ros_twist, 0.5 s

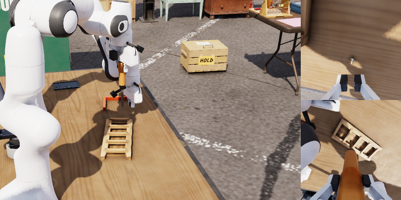R 456 59 324, 1 1 -100, 35 -94 0, 34. L 542 234 54, 0 -12 -99, -15 98 -12, 10. Camera 111 -1511 940, 26 86 -43, 96 -28 2

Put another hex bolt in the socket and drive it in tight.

right_twist: {linear: {x: 0.000, y: 0.000, z: 0.000}, angular: {x: 0.00, y: 0.00, z: 0.00}}
right_gripper: {position: 0.000}
left_twist: {linear: {x: 0.011, y: -0.006, z: -0.048}, angular: {x: 0.18, y: -0.01, z: -0.17}}
left_gripper: {position: 0.010}
